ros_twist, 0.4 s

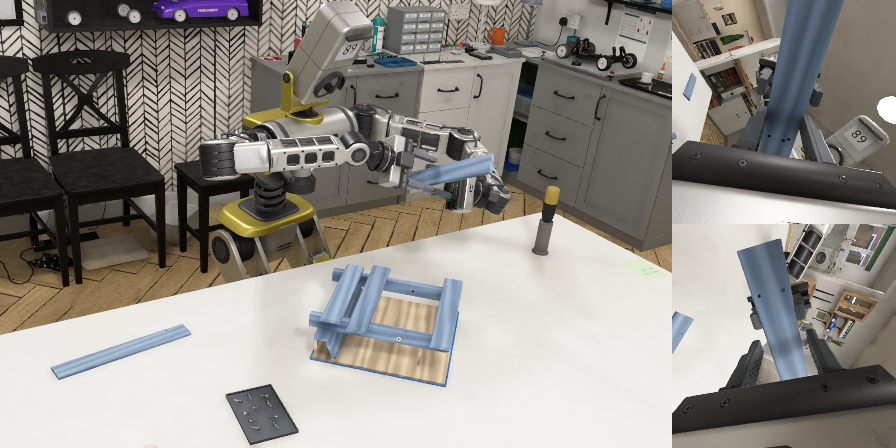R 472 -14 340, 40 85 -35, -33 48 81, 57. L 456 15 316, -40 -85 35, -33 48 81, 43. Base. Camera 1391 -1341 944, -61 67 -42, 72 69 7

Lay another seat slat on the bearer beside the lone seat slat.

right_twist: {linear: {x: 0.006, y: 0.017, z: -0.007}, angular: {x: 0.00, y: 0.00, z: 0.00}}
right_gripper: {position: 0.057}
left_twist: {linear: {x: 0.000, y: 0.000, z: 0.000}, angular: {x: 0.00, y: 0.00, z: 0.00}}
left_gripper: {position: 0.033}
cmd_vel: {linear: {x: 0.000, y: 0.000}, angular: {z: 0.000}}
